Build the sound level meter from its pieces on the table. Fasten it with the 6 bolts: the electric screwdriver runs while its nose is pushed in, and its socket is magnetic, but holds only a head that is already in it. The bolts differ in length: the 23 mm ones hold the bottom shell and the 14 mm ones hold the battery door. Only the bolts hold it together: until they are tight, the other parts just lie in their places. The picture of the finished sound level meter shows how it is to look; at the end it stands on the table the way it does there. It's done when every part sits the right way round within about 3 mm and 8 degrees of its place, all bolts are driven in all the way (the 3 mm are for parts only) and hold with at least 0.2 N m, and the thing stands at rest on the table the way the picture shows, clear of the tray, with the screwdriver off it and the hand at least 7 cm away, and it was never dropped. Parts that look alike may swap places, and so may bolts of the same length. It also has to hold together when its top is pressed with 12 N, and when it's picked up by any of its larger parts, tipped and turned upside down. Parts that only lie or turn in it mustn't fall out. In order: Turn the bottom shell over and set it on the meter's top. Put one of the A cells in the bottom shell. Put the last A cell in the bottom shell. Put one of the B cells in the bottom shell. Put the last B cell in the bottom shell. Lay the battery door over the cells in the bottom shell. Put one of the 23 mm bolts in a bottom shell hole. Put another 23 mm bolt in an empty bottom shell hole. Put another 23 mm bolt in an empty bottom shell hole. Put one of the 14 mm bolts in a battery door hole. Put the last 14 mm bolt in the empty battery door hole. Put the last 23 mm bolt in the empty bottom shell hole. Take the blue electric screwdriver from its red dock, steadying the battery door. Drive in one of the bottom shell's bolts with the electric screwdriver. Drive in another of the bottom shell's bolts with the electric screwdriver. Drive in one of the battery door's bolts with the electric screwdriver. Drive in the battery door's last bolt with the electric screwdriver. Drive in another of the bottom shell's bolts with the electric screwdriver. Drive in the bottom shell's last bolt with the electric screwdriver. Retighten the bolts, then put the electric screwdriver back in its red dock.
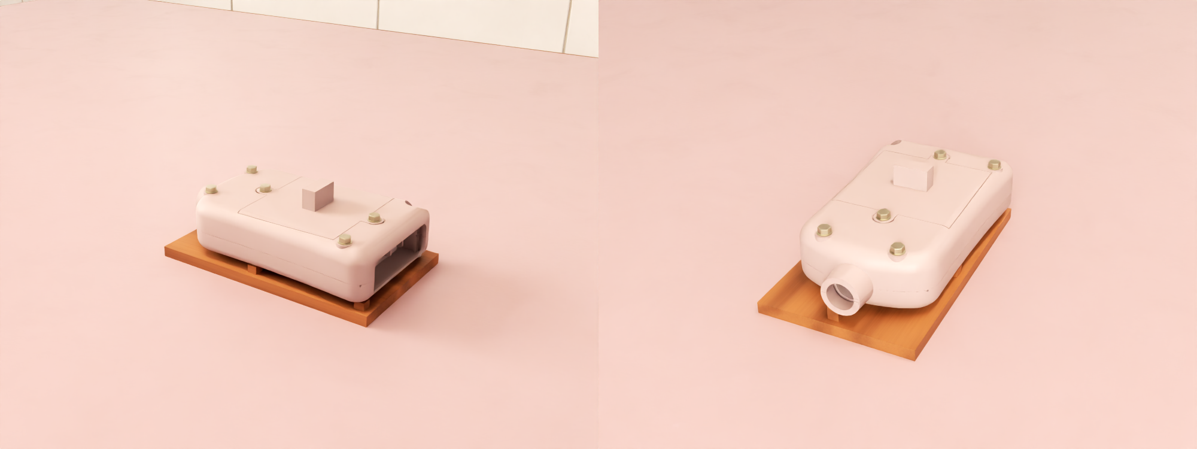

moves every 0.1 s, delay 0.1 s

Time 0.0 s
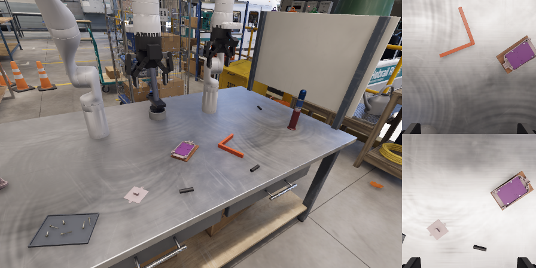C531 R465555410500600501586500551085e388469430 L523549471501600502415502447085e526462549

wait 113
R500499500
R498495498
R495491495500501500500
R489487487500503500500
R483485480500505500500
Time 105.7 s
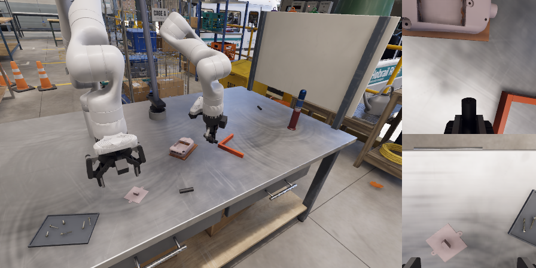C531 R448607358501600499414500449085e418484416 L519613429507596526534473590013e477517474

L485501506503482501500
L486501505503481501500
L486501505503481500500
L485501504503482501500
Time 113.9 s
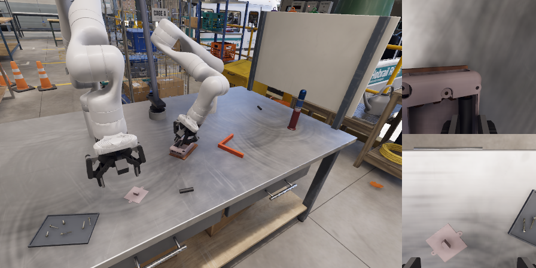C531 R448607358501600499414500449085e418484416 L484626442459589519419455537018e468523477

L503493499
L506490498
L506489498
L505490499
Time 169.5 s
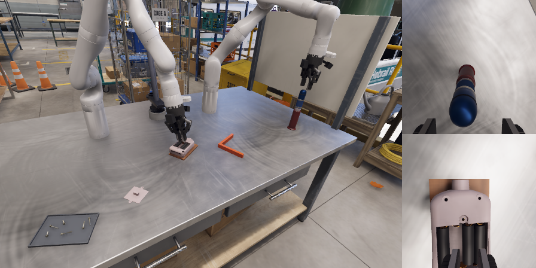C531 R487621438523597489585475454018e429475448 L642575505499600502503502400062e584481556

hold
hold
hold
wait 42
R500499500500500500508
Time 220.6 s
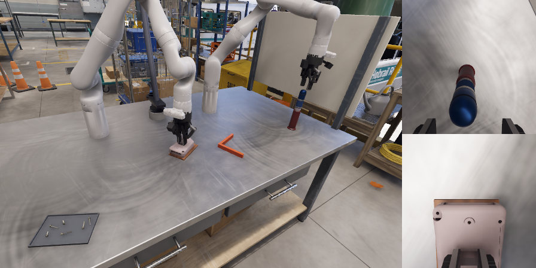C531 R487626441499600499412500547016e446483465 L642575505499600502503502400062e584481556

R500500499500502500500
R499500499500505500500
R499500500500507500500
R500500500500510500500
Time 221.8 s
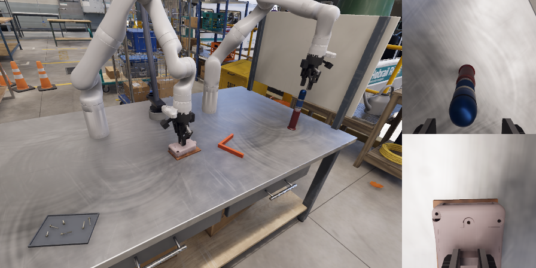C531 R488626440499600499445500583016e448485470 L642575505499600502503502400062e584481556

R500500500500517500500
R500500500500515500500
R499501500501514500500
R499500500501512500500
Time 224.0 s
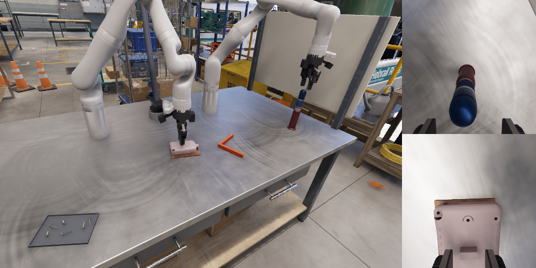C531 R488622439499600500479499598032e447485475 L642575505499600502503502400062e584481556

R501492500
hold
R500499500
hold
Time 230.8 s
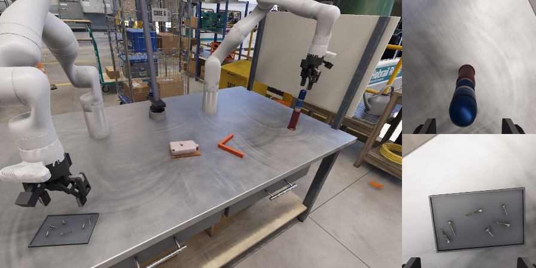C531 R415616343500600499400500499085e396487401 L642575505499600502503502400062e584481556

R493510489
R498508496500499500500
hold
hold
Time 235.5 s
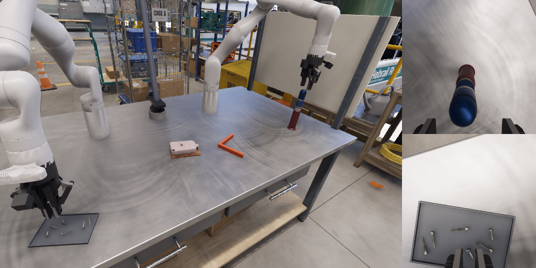C531 R409618339504599487404500473012e387486402 L642575505499600502503502400062e584481556

R491499502491484495500
R492500502492484495500
R491500502492484494500
R492501502492484493500
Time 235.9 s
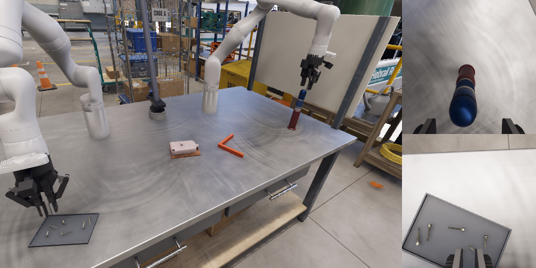C531 R405618340515595474414500448012e371482407 L642575505499600502503502400062e584481556

R491503501492484493500
R492503501493484493500
R492502501493484492500
R492503503494484491500
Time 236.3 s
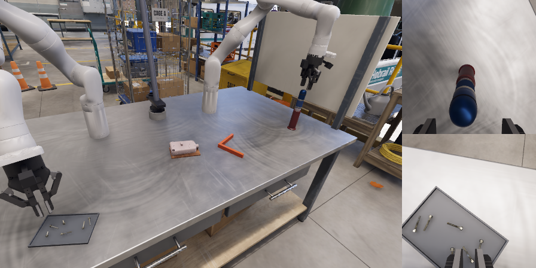C531 R402619340528591469427500431012e355486408 L642575505499600502503502400062e584481556

R492504504495484491500
R493505503495483491500
R494506502495483490500
R493507501496484490500 L500500500e502502503
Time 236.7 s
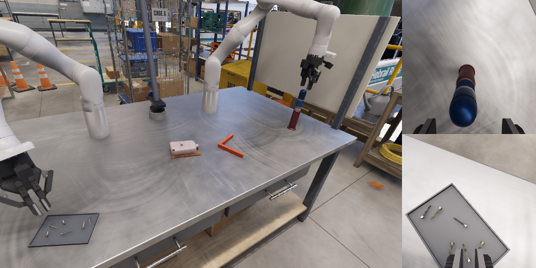C531 R399620341548583471449500414012e322504410 L642575505499600502503502400062e584481556

R493508501497484490500
R493510502497485490500
R493512502498488491500
R496512501499490493500
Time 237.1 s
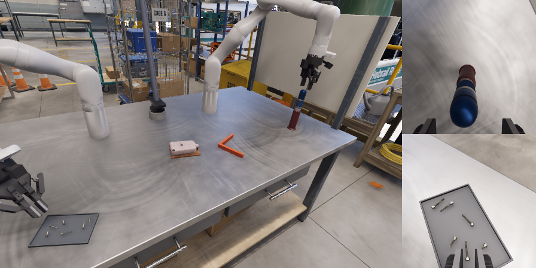C531 R396624342565573479470500405012e303526412 L642575505499600502503502400062e585482557

R498511500500493496500
R499511500500496498500 L500500500
R500506500
hold
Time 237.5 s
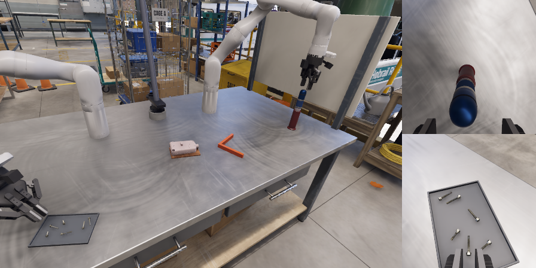C531 R395628342570570485478500402012e300536411 L642575505499600502503502400062e585482557

hold
hold
hold
hold
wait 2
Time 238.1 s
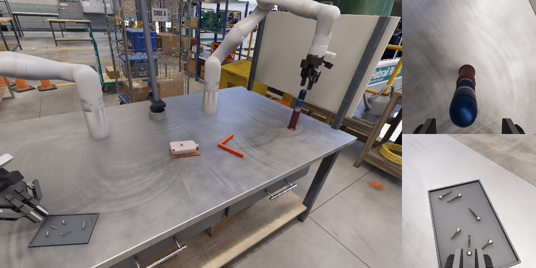C531 R395628342570570485478500402012e300536411 L642575505499600502503502400062e585482557

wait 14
R500501500500500500503
R503502499
R507504499
R510508499
R509512499500501500496
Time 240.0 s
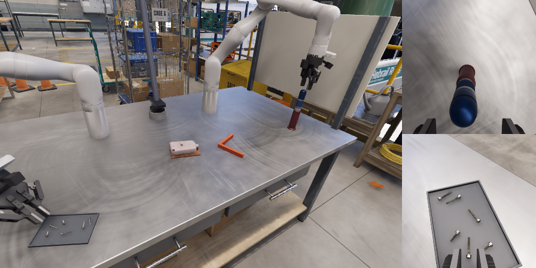C531 R397629341570570485478500402014e301536410 L642575505499600502503502400062e585482557

R507512499
R505508500500500500500
R502506500500500500506
R501505500
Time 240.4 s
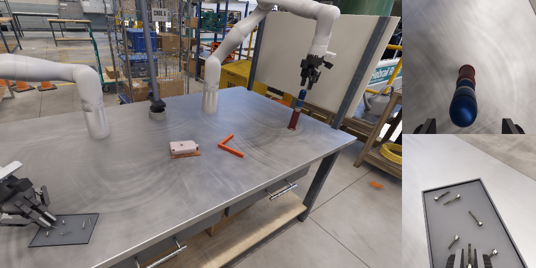C531 R400634341570570484478500403010e302539407 L642575505499600502503502400062e585482557

R501504500
hold
R500502500500500500489
R500500500
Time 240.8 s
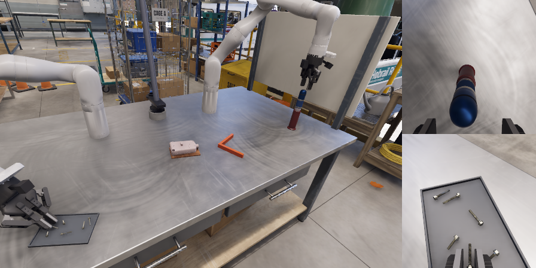C531 R400635341570570484478500403011e302539407 L642575505499600502503502400062e585482557

R500502500
hold
hold
hold
hold
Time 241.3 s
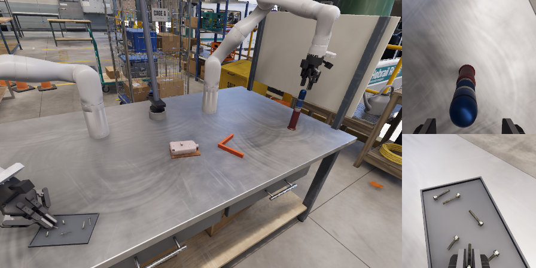C531 R400635341570569484478500403006e302539407 L642575505499600502503502400062e585482557

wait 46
R500501500
R500497500
R502490501501500501500
R505480505501501503500
R510473511501502505500
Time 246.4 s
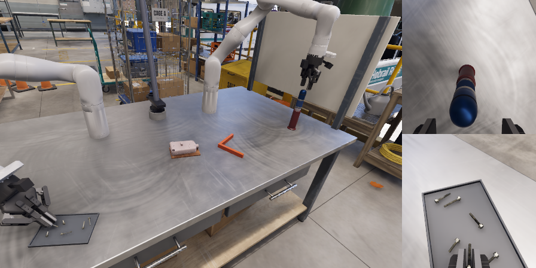C531 R401631342569571485477501403006e304534407 L642575505499600502503502400062e585482557

R518471520502504508500
R525472528503506511500
R529476533503507514500
R530480535504508515500
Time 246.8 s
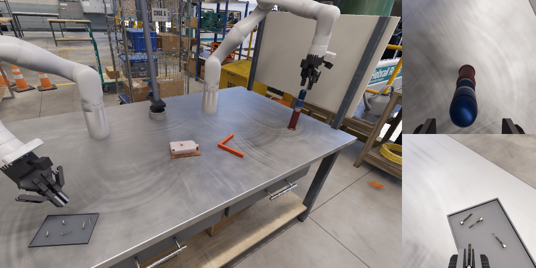C531 R409620351558579483470501405006e315513408 L642575505499600502503502400062e584482557

R531485536505508515500
R531487534506508515500
R530490532506507513500
R529493530505506512500
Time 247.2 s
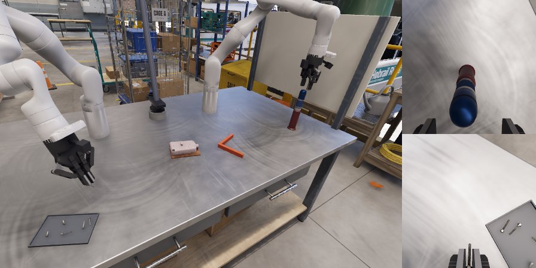C531 R423614365538591484459502409006e350484412 L642575505499600502503502400062e584482557

R528495529505506512500
R528496528506506512500
R528497528506506512500
R529499531507507512500
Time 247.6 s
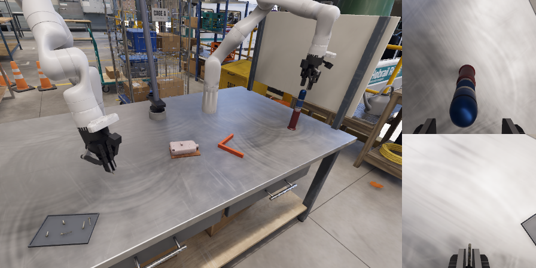C531 R436612379519598491449502414006e383474419 L642575505499600502503502400062e584482557

R532498533507507512500e545502503
R532499537508507513500
R533499541509508513500
R534499542510508513500
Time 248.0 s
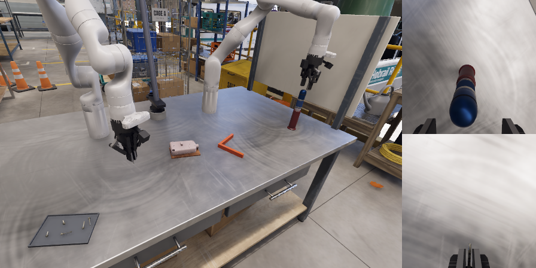C531 R450611395501600502439502421006e401476420 L642575505499600502503502400062e584482557

R534501542511508513500
R534504541512508513500
R534507539512508513500
R534509537512508512500
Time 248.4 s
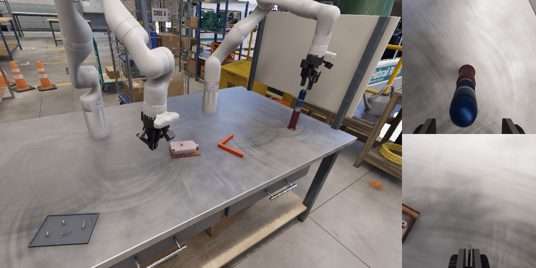C531 R463611410486598517430502429006e416482417 L642575505499600502503502400062e584482557

R533512536511508510500
R528514532510507508500
R521516524508505506500
R513516514506504503500e517523488
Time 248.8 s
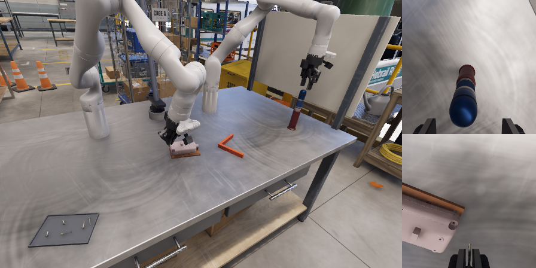C531 R477616425475591534422502437006e438498412 L642575505499600502503502400062e584482557

R508514508504502501500
R504510503
R502505501
hold
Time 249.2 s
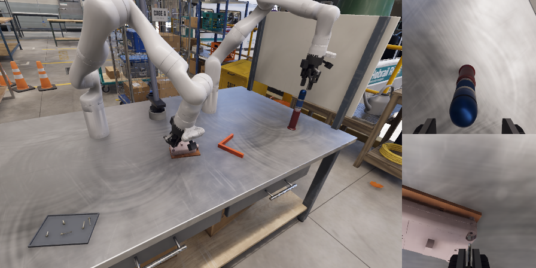C531 R479620427474589538421503439006e440502410 L642575505499600502503502400062e584482557

hold
hold
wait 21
R500501500
R499503499
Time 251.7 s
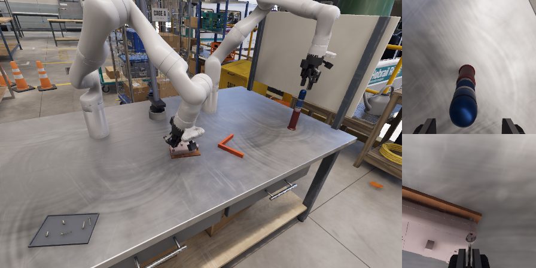C531 R479620427474589538421503439006e440502410 L642575505499600502503502400062e585482557

R499505499
R500506499
R500505499
R500503500
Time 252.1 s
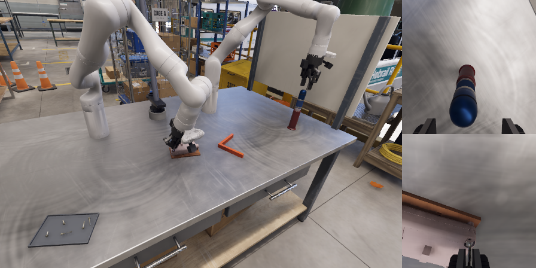C531 R479622427474589538421503439006e441503409 L642575505499600502503502400062e585482557

R500502500
R500503500
R500504500
hold
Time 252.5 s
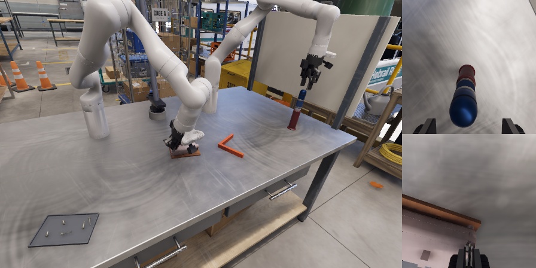C531 R479624427474589538421503439006e441504409 L642575505499600502503502400062e585482557

R501501501
hold
R500501501
hold
R499502502500501500500
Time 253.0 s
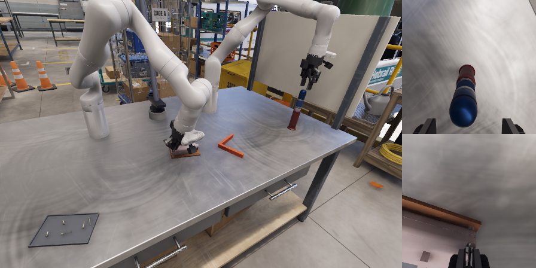C531 R479624427474589537421503439006e442504409 L642575505499600502503502400062e585482557

hold
R499502501501500501500
R500501500504500503500
R500501499506500505500
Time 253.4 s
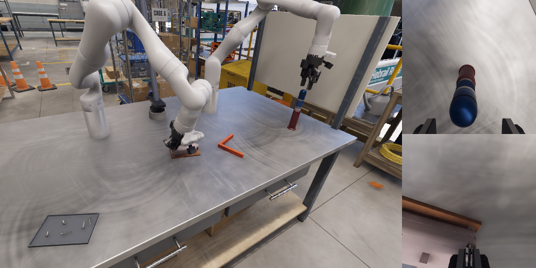C531 R479624427473588540421503439006e442506408 L642575505499600502503502400062e585482557

R501502498507500506500
R501502498508500506500
R501502498508500506500
R501501498507500505500
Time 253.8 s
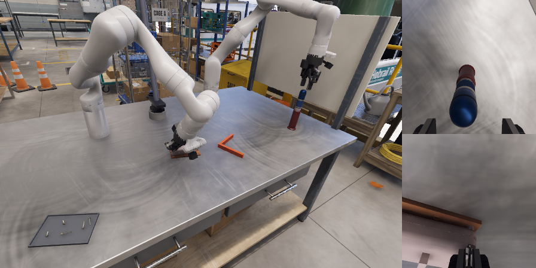C531 R479625426467581548420503440006e446513404 L642575505499600502503502400062e584482557

R501501499
R501501500501500501500
hold
hold
